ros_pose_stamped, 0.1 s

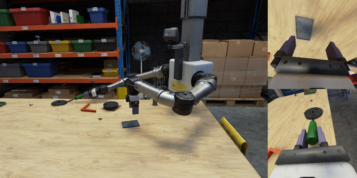R 755 -478 75, 93 -32 -19, -32 -95 0, 30. L 530 120 131, -1 0 -100, 20 98 0, 94. Base. Camera 910 1034 583, -37 -88 -31, -92 40 -3
right_pose: {position: {x: 0.7555, y: -0.4782, z: 0.0748}, orientation: {x: 0.761, y: -0.127, z: 0.628, w: 0.102}}
right_gripper: {position: 0.0300}
left_pose: {position: {x: 0.5301, y: 0.1205, z: 0.1308}, orientation: {x: -0.101, y: -0.995, z: -0.002, w: 0.004}}
left_gripper: {position: 0.0938}
base: {forward: 0.0000, left: 0.0000, turn_left: 0.000}

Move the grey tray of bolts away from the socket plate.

right_pose: {position: {x: 0.7638, y: -0.4804, z: 0.0751}, orientation: {x: 0.761, y: -0.127, z: 0.628, w: 0.102}}
right_gripper: {position: 0.0004}
left_pose: {position: {x: 0.5309, y: 0.1203, z: 0.1311}, orientation: {x: -0.101, y: -0.995, z: -0.002, w: 0.004}}
